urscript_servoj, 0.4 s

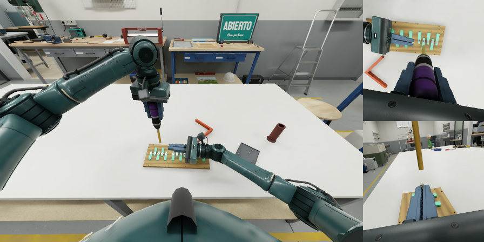R joints 32 26 -60 81 142 -37 69, 460 50 82, 16 99 -4, 98 -15 11, 2. L joints 84 26 -67 95 85 -110 57, 466 96 266, 2 0 -100, 17 98 0, 32. Torso joints 380. Base. Head 0 42. Camera 113 0 555, 74 0 -67, 0 -100 0
servoj([0.5566, 0.4607, -1.0397, 1.4088, 2.4701, -0.6378, 1.2055]) # right
rq_move(251) # right
servoj([1.4588, 0.4563, -1.1722, 1.6647, 1.4908, -1.9230, 0.9961]) # left
rq_move(180) # left
set_torso([0.380])
set_base([0.000, 0.000, 0.0000])
set_head([0.0026, 0.7326])

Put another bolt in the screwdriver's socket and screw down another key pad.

servoj([0.5312, 0.3650, -0.9962, 1.3539, 2.4337, -0.6421, 1.3014]) # right
rq_move(254) # right
servoj([1.4614, 0.4557, -1.1704, 1.6642, 1.4932, -1.9256, 0.9969]) # left
rq_move(255) # left
set_torso([0.379])
set_base([0.000, 0.000, -0.0001])
